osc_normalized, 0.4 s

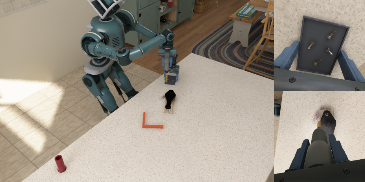R 531 -100 276, 0 1 -100, 95 32 0, 38. L 492 109 14, -1 0 -100, -99 -15 0, 78. Base. Camera 1042 -1500 1199, -37 70 -61, 90 44 -4

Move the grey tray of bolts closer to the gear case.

[0.000, 0.000, 0.000, 0.000, 0.000, 0.000, 0.49, 0.002, 0.002, -0.017, 0.003, -0.006, 0.003, -0.64, 0.000, 0.000, 0.000]
